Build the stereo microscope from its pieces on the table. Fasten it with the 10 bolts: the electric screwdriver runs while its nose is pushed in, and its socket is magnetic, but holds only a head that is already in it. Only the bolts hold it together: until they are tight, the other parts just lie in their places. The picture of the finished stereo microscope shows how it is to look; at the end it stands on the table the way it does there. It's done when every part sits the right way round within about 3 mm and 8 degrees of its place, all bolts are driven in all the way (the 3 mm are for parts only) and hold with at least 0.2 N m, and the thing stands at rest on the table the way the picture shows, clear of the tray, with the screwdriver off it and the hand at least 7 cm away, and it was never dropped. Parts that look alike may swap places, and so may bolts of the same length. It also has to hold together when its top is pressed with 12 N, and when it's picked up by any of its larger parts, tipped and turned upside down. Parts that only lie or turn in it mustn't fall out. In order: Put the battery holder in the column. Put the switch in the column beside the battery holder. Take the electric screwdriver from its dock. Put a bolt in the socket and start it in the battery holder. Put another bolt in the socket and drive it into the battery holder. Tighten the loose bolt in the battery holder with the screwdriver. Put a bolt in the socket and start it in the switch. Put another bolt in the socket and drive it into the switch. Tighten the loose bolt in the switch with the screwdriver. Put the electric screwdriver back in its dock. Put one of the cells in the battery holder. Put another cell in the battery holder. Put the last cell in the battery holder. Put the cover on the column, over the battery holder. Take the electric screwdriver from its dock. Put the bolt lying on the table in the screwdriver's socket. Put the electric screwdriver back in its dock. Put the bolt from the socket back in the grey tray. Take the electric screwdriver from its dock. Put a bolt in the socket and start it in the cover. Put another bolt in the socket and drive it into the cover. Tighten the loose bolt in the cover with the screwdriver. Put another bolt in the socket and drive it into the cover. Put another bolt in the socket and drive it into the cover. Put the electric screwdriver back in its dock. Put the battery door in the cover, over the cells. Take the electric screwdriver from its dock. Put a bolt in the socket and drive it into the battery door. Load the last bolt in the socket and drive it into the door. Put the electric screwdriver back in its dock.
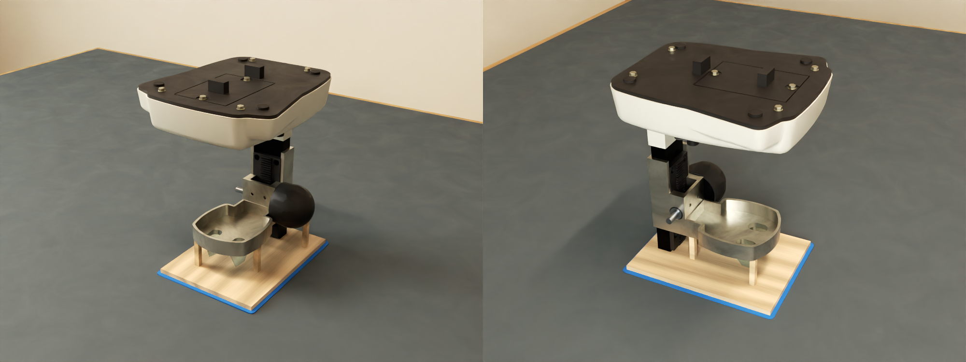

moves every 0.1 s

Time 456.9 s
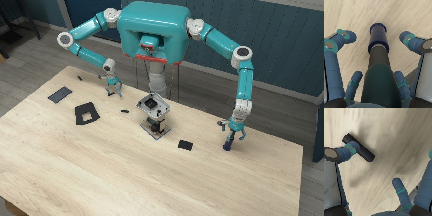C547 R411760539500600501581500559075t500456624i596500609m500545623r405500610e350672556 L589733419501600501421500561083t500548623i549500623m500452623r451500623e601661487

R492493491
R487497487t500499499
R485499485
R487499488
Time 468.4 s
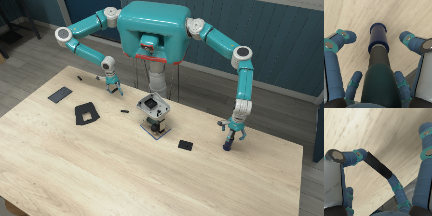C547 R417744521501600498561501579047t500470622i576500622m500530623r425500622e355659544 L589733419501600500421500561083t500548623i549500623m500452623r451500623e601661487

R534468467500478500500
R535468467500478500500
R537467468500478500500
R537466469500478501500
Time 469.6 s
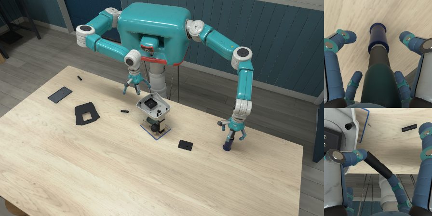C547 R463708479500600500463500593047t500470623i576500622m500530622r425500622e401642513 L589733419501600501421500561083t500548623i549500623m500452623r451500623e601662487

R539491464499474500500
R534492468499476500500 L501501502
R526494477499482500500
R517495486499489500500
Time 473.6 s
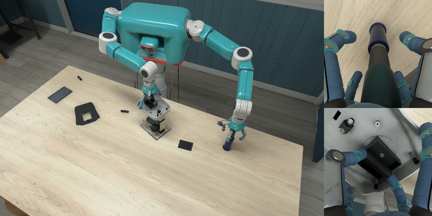C547 R481715465500600500431500572047t500469623i576500622m500529623r425500622e425650511 L589733419501600501421500561083t500548623i549500623m500452623r451500623e601662487

R500502501t500509497
R500503501
R500503500
R500499501 L500499500500500500500
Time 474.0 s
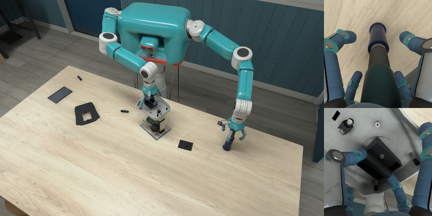C547 R481716465500600500431500572047t500470623i576500621m500530623r425500622e426651511 L589733419501600501421500561083t500548623i549500623m500452623r451500623e601662487

hold
hold
R500499501
hold
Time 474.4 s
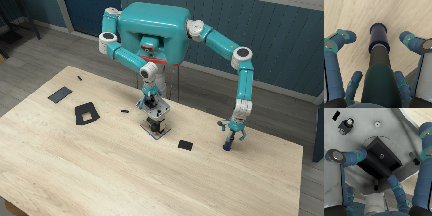C547 R481716465499600500431500572047t500470623i576500621m500530623r425500622e426651511 L589733419501600501421500561083t500548623i549500623m500452623r451500623e601662487

hold
hold
Rt500504499m500496499
Rt500499500m500501500
Rt500498500m500502500
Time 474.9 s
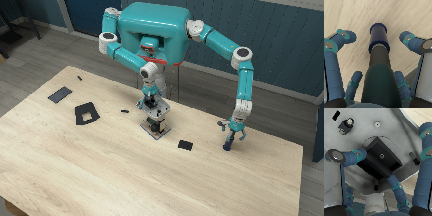C547 R481716465499600500431500572048t500469623i576500621m500530623r425500622e426651511 L589733419501600501421500561083t500548623i549500623m500452623r451500623e601662487

Rt500497500m500503500
Rt500497500m500504500
Rm500503500
hold
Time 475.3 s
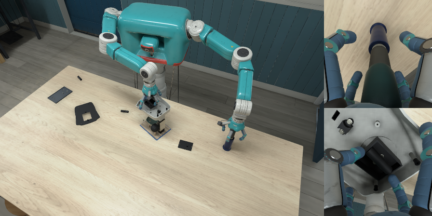C547 R481716465499600500431500572055t500465623i576500621m500534623r425500622e426651511 L589733419501600501421500561083t500548623i549500623m500452623r451500623e601662487

hold
hold
hold
hold
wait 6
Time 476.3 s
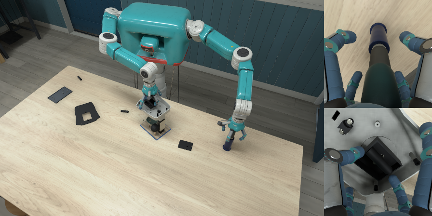C547 R481716465499600500431500572056t500465623i576500621m500534623r425500622e426651511 L589733419501600501421500561083t500548623i549500623m500452623r451500623e601662487

hold
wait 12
Ri499500501
hold
hold
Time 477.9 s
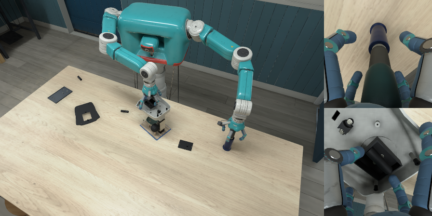C547 R481716465499600500431500572056t500465623i576500622m500534623r425500622e426651511 L589733419501600501421500561083t500548623i549500623m500452623r451500623e601662487

Ri499500500
hold
hold
hold
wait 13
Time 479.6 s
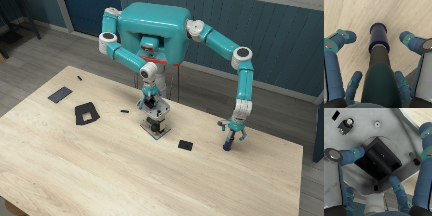C547 R481716465499600500431500572056t500465623i576500621m500534623r425500622e426651511 L589733419501600501421500561083t500548623i549500623m500452623r451500623e601662487

hold
hold
hold
hold
hold
hold
hold
hold
Ri499500501
hold
hold
hold
Ri499500500
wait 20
Ri499500501
R500497500
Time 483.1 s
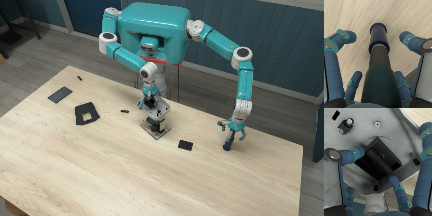C547 R481716465499600500431500572056t500465623i576500621m500534623r425500622e426651511 L589733419501600501421500561083t500548623i549500623m500452623r451500623e601662487

R501494500
R501488500
R501478500i509500495m500501500r491500496
R498472503i514500492r486500492
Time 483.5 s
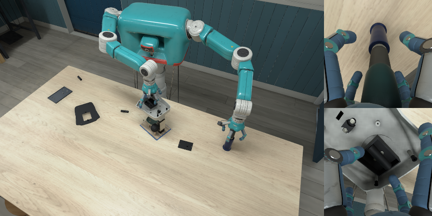C547 R481711465499600500431500572056t500465623i576500622m500535623r423500621e426648511 L589733419501600501421500561083t500548623i549500623m500452623r451500623e601662487

R492474510499499500500i515500491r487500492
R483482516497497501500t500495500i511500493m500505500r490500493
R471494523494496501500i509500493m500505500r491500493
R462504529492495502500t500495500m500506500
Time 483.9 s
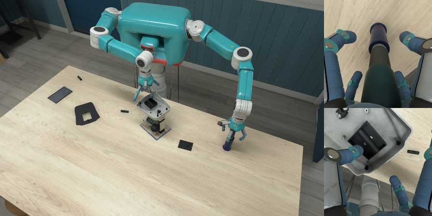C547 R475704469499600496428502570061t500463623i591500613m500537623r410500613e413642511 L589733419501600501421500561083t500548623i549500623m500452623r451500623e601662487

R456508532492495502500t500494500m500507500r495500496
R456511532493494502500i503500497
R458517529493494502500
R463526526494496502500
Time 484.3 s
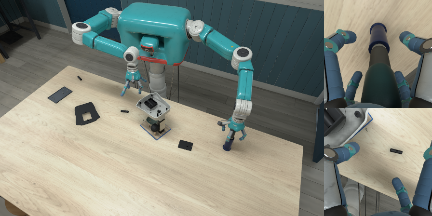C547 R454710483497598482422509562074t500456623i594500610m500544623r403500608e390639517 L589733419501600501421500561083t500548623i549500623m500452623r451500623e601662487

R471537521496497502500i503500497
R479546516497497502500
R483550513497497501500
R484550513496498501500
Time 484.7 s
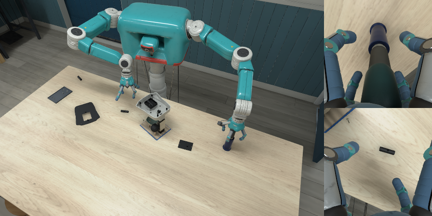C547 R444729490496597476419511558075t500456623i594500610m500544623r404500608e381650520 L589733419501600501421500561083t500548623i549500623m500452623r451500623e601662487

R483549513496498501500
R484547513497498501500e493530506
R486545512498498501500
R489540510498498501500
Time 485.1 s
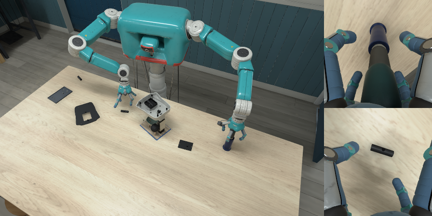C547 R437751496495596472418512555075t500456623i594500610m500544623r404500608e378663523 L589733419501600501421500561083t500548623i549500623m500452623r451500623e601662487

R494527505498499501500 L501499501
R497514501
R500505501
hold
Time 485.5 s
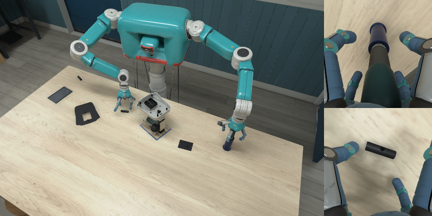C547 R435759497495595470417512554075t500456623i594500610m500544623r404500608e377670524 L589733419501600501421500561083t500548623i549500623m500452623r451500623e601662487

hold
R500498500
hold
hold
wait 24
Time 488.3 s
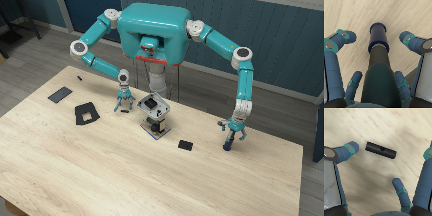C547 R435759497495595470417512554075t500456623i594500610m500544623r404500608e377670524 L589733419501600501421500561083t500548623i549500623m500452623r451500623e601662487

hold
hold
hold
hold
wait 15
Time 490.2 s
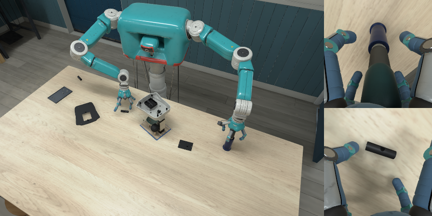C547 R435759497495595470417512554075t500456623i594500610m500544623r404500608e377670524 L589733419501600501421500561083t500548623i549500623m500452623r451500623e601662487

R499498500501499500500
R493498496506492501500
R486497492512484502500
R483496490516479502500
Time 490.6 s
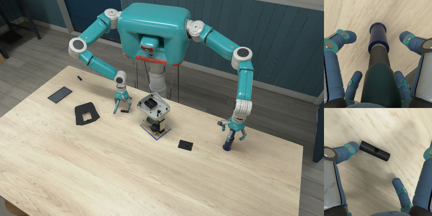C547 R431759495496598481409505541075t500456623i594500610m500544623r404500608e377665524 L589733419501600501421500561083t500548623i549500623m500452623r451500623e601662487

R482496489517477501500
R485497490514481499500
R489499493510486498500
R494503497506492499500
